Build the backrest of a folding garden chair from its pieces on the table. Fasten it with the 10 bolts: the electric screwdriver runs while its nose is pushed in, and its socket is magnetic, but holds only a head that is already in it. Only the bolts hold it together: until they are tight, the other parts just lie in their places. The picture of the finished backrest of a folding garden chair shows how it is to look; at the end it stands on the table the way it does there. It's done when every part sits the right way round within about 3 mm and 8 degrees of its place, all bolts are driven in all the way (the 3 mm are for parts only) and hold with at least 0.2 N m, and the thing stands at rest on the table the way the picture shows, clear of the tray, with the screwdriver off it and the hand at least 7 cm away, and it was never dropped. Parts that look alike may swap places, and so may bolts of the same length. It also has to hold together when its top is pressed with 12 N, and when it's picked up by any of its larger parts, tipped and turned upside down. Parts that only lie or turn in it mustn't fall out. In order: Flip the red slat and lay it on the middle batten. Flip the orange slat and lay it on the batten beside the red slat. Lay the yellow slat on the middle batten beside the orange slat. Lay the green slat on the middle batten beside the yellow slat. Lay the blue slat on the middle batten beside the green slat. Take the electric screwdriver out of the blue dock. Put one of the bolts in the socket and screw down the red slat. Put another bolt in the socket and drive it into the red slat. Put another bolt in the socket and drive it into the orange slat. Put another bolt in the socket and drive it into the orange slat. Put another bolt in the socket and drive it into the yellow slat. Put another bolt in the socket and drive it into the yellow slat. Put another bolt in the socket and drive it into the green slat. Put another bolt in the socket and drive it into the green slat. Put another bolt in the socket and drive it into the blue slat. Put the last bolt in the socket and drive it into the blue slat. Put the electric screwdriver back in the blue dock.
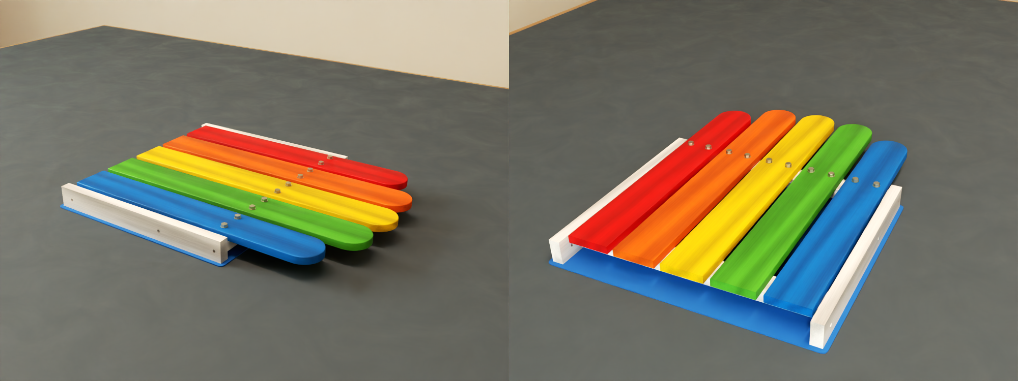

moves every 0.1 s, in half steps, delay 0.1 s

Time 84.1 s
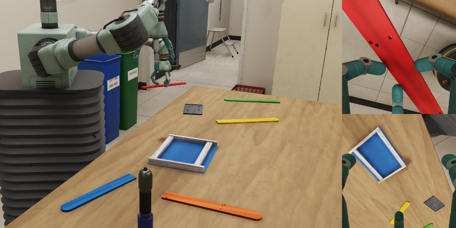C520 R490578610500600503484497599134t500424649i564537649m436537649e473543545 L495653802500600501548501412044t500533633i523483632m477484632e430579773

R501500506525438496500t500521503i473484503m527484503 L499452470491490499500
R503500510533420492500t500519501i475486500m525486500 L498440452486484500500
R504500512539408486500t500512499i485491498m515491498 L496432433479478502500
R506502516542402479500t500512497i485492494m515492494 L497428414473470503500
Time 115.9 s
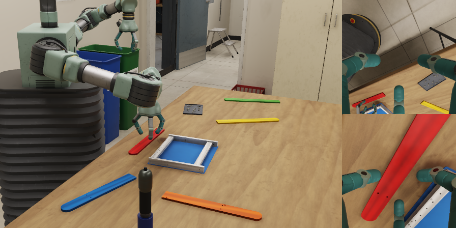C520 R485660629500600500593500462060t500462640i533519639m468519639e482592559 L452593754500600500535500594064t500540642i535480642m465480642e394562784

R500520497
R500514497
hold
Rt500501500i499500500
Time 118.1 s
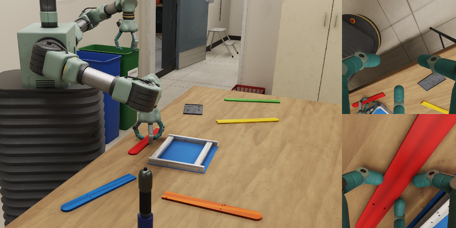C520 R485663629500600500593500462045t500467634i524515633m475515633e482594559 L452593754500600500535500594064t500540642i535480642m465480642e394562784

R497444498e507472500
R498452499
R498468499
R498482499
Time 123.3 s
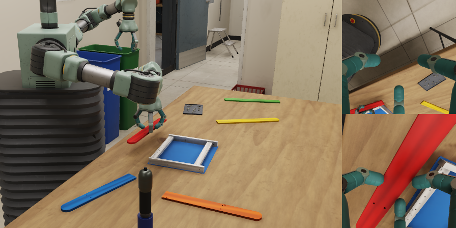C520 R486651625500600500588500452044t500467634i523516632m476516632e481587553 L452593754500600500535500594064t500540642i535480642m465480642e395562784

R529476408503574500500
R530484399503584500500
R535492392503590502500e445516415
R537500389503594502500
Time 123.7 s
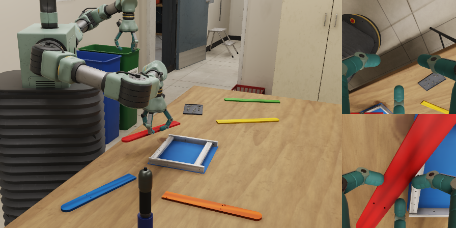C520 R492647609500600502557501418044t500467634i523516632m476516632e473587538 L452593754500600500535500594064t500540642i535480642m465480642e395562784

R541508391503592502500
R538516395502590504500
R536520405502580504500
R530520416502570504500
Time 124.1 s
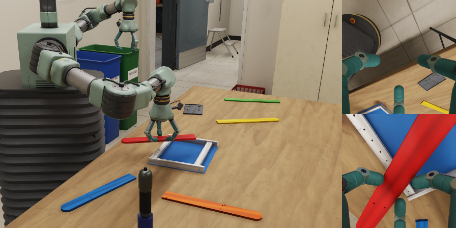C520 R499649590499600504503504400044t500467634i523516632m476516632e463590526 L452593754500600500535500594064t500540642i535480642m465480642e394562784

R523518433502552501500
R516514450500538500500
R508510471500522500500
hold
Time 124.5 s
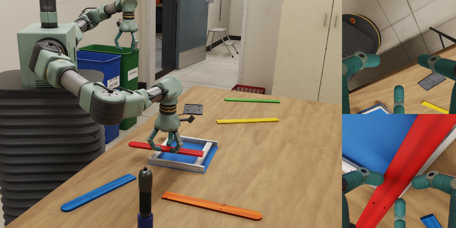C520 R504653578499600505472505404044t500467634i523516632m476516632e459592521 L452593754500600500535500594064t500540642i535480642m465480642e394562784

hold
hold
hold
hold
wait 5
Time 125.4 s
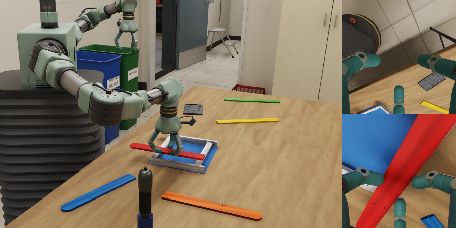C520 R504653578499600505469504405044t500467634i523516632m476516632e458592521 L452593754500600500535500594064t500540642i535480642m465480642e394562784

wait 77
R498498499
R498504499
R498512499498502499500
R497520500
R497522500497502498500
R497520500
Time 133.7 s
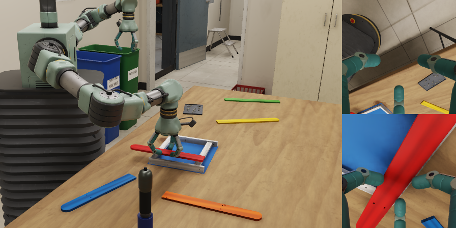C520 R504656578500600504469504405044t500467634i523516632m476516632e458594522 L452593754500600500535500594064t500540642i535480642m465480642e394562784

R497516500
hold
hold
hold
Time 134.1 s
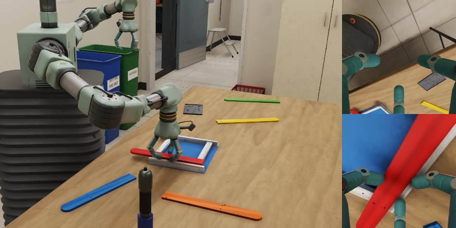C520 R504659578500600503468503405044t500467634i523516632m476516632e458595522 L452593754500600500535500594064t500540642i535480642m465480642e394562784

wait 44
R497498500
R497500500
R497502500
R499502502498498499500
R499502502
hold
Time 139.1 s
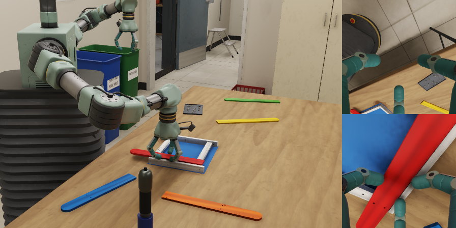C520 R504660578501600503469503405044t500467634i523516632m477516632e459595522 L452593754500600500535500594064t500540642i535480642m465480642e394562784

R498498499500500500500
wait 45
Rt500503499i501498501m499498501
Rt500500501i505500503m495500503
Rt500499500i506501503m494501503
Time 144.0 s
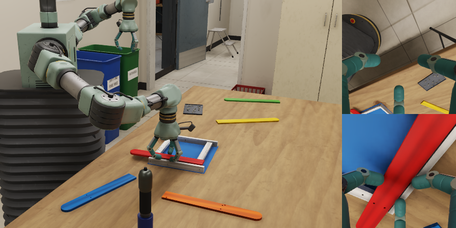C520 R504660578501600502469502405044t500467634i523516632m476516632e459595522 L452593754500600500535500594064t500540642i535480642m465480642e394562784

Ri506501503m494501503
Ri506501502m494502502
Ri506502502m494502502
hold
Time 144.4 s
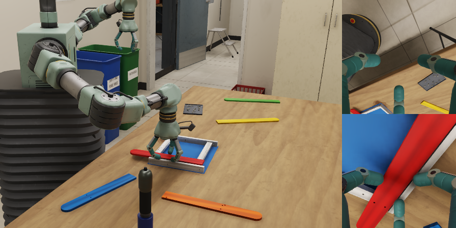C520 R504659578501600502469502405050t500466634i528517634m472517634e459595522 L452593754500600500535500594064t500540642i535480642m465480642e394562784

Rt500498504i507503505m493503505
R497498500i507503505m493503505
R496496499t500497505i509504508m491504508
R497496498t500497503i509504507m491504507
R498492496t500497503i511505507m489505507
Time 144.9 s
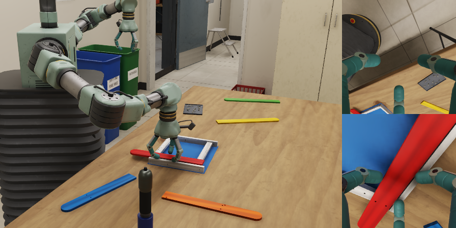C520 R504658579501600502469502405057t500463639i532518639m469518639e459594522 L451593754500600500535500594064t500540642i535480642m465480642e395562784

R498488496t500497503i510505506m489505506
R498482496t500499501i509504504
R498478496
R497476498i498499499m502499499
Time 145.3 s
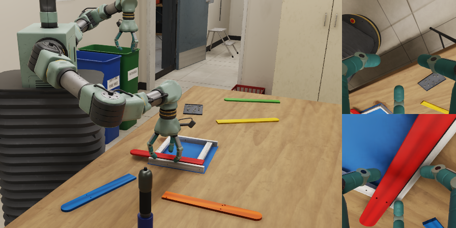C520 R504656578501600502469502405073t500461641i541523645m458523645e459593522 L452593754500600500535500594064t500540642i535480642m465480642e395562784

Rt500499501i494497497m506497497
R497492500i493497497m507497497
hold
hold
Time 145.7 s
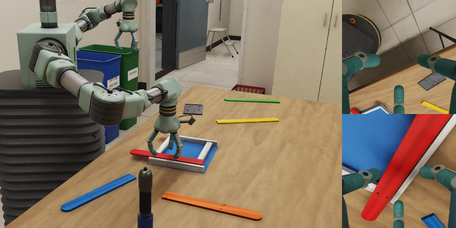C520 R503653578501600502469502405066t500460642i536520643m464520643e459592522 L452593754500600500535500594064t500540642i535480642m465480642e394562784

hold
hold
hold
R498498499
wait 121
Rt500501499i497499497m502499497
R508498496t500505494i495498494m505498494
R519500494t500506493i494497492m506497492
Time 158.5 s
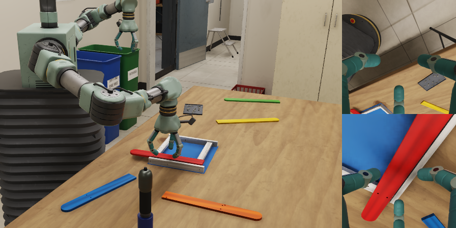C520 R504653578501600502469502405059t500462640i532519639m467519640e459592522 L452593754500600500535500594064t500540642i535480642m465480642e394562784

R537502489497500500500t500510494i499499500m501499500
R552504485t500506500i493496499m507496499
R563504484496500499500t500509499i487492496m513492496
R565506485t500510497i482489491m519489491
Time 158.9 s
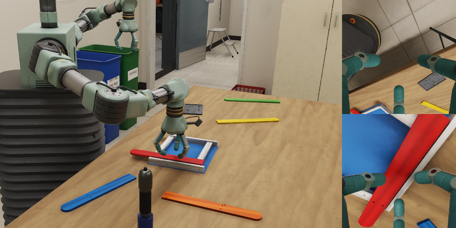C520 R512654576500600501469501405041t500471636i525514636m475514636e463591525 L452593754500600500535500594064t500540642i535480642m465480642e394562784

R565504485t500510495i485491491m515491491
R565502485497500498500t500511491i486492488m514492488
R556504486t500512493i489494493m510494493
R547506489496500499500t500511496i492495497m508495497
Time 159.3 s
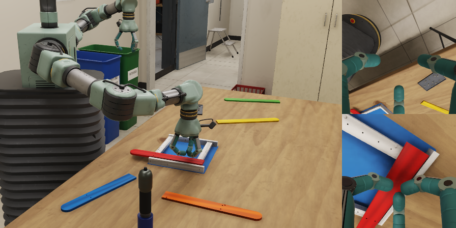C520 R524656574500600499469499405004t500486627i507504624m493504624e468591531 L452593754500600500535500594064t500540642i535480642m465480642e394562784

R530508492t500506500i495498501m505497500
R516508494t500495506i507505508m493505507
R503510495t500494505
R500510497i507505505
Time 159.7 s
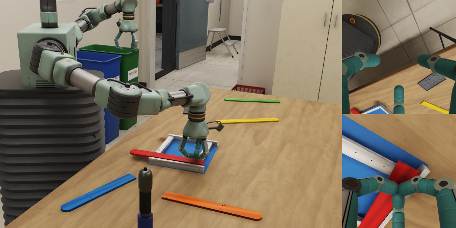C520 R529657573500600498469498405009t500486631i510506631m489506631e470591534 L452593754500600500535500594064t500540642i535480642m465480642e394562784

R498508499
R498506499m499501501
hold
R497496500
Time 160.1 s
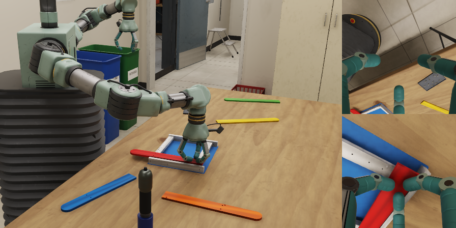C520 R529659572500600498469498405016t500484632i513508632m486508632e470592534 L452593754500600500535500594064t500540642i535480642m465480642e394562784

R493484503
R487476505
R467472508
R445474515e483500476
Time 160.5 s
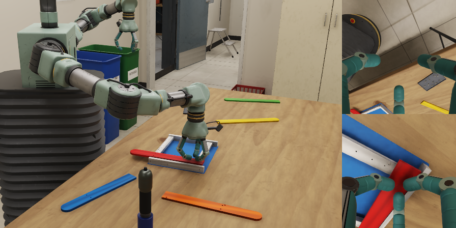C520 R527656574501600498469498405016t500484632i514508632m486508633e469591533 L452593754500600500535500594064t500540642i535480642m465480642e394562784

R430476519
R424480524
R422482523
R423486522
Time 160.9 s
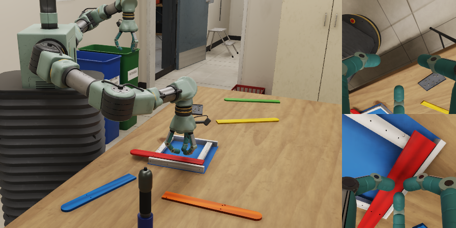C520 R514653577501600498469498405016t500484632i514508632m486508633e465591527 L452593754500600500535500594064t500540642i535480642m465480642e395562784

R433488518
R448490515
R469492510
R485496504
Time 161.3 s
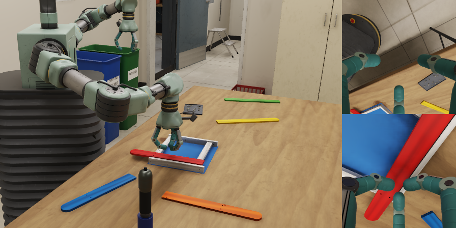C520 R504651580501600498469498405016t500484632i514508632m486508633e462591524 L452593754500600500535500594064t500540642i535480642m465480642e395562784

hold
hold
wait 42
R500498497t500494500i505503500m495503500
R503500495t500493500i507504500m494504500
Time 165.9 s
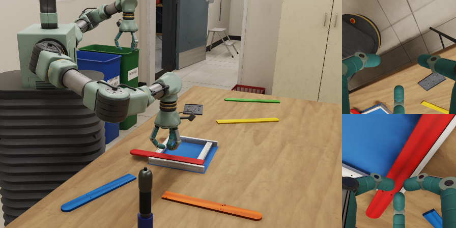C520 R504651581500600498469498405016t500484632i514508632m486508633e462591524 L452593754500600500535500594064t500540642i535480642m465480642e395562784

R511506491496500502500t500495500i505502500m496503500
R522512486493500503500t500490500i509505500m491505500
R529516484490500503500t500496500i504502500m496502500
R533518482490500503500t500490502i510506503m490506503
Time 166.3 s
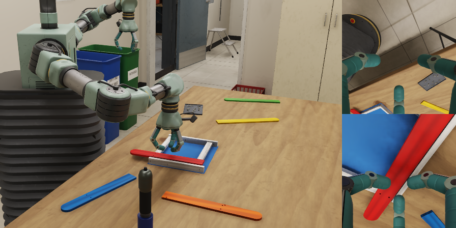C520 R506653579499600495469495405035t500474633i522512632m478513633e464591526 L452593754500600500535500594064t500540642i535480642m465480642e395562784

R531518480490500503500t500491505i509506506m491505506
R526518484493500503500
R517516490494498501500
R507512493
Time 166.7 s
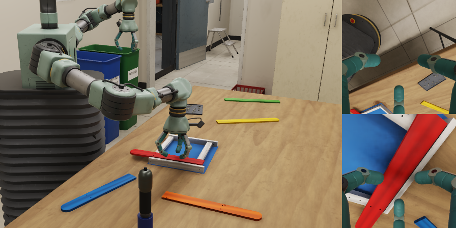C520 R512656576497599490469490405056t500464637i531518638m469518638e467591530 L452593754500600500535500594064t500540642i535480642m465480642e395562784

R501508496t500501499i499499499m500500499
R498506499m501500498
R498506499t500502498i500499500m500499500
R498506499t500504498i497498500m503498500
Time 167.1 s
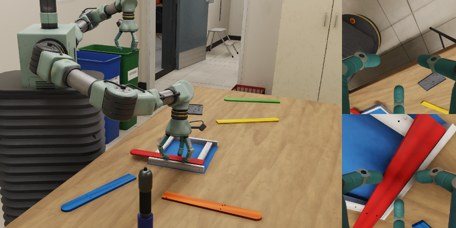C520 R512658575497599489470489405055t500465637i531518637m469518637e467592530 L452593754500600500535500594064t500540642i535480642m465480642e395562784

R498504499i496498499m503498500
R500504500i496498499
hold
Rm503498500
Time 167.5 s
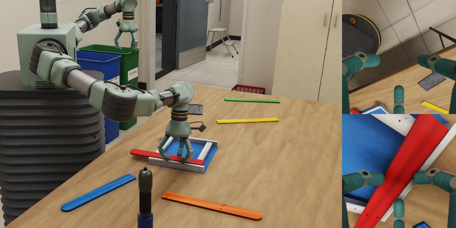C520 R512659576497599489470489405050t500468635i528517637m470517637e467592530 L451593754500600500535500594064t500540642i535480642m465480642e395562784

hold
R500502497
R498502496t500502499m503498499
Ri499499499
hold
Rt500502499
hold
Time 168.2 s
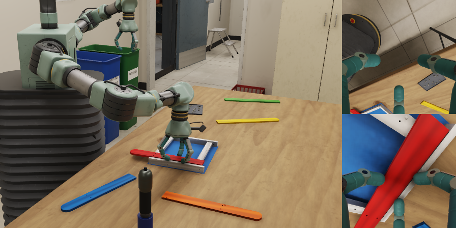C520 R512659576497599489470489405048t500468634i527517636m472516636e467592530 L452593754500600500535500594064t500540642i535480642m465480642e395562784

hold
Rt500502499i499498499
R498502499
hold
hold
R500502497t500502499m502499499
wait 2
R500498497t500501500i500499499m500499499
Rt500499502i503501501m497501501
R498496496t500496504i504501502m496501502
R498494496t500494505i506503504m494503504
R497490498t500494504i506503504m495503504
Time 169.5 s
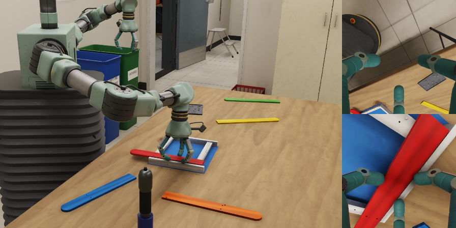C520 R513659575497599489470489405052t500465636i529517637m471517636e467592530 L452593754500600500535500594064t500540642i535480642m465480642e395562784

R497486498t500498502i506503504m495503504
R497484498m496503503
R496482499t500502499i501500500m499501500
R488484504i498499499m501499499
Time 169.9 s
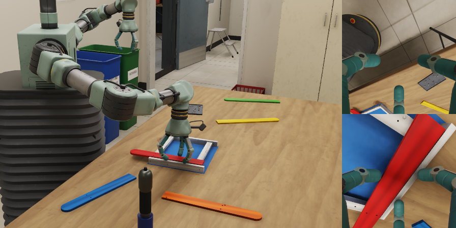C520 R512657575497599489470489405062t500462639i535520641m466520641e467590529 L452593754500600500535500594064t500540642i535480642m465480642e395562784

R475484507t500499501
R462482512
R456480513t500499501
R459482513
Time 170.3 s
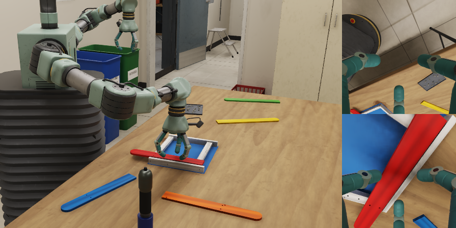C520 R508654577497599489470489405060t500462640i533519640m467519640e466589528 L452593754500600500535500594064t500540642i535480642m465480642e395562784

R469486510
R482492504
hold
hold
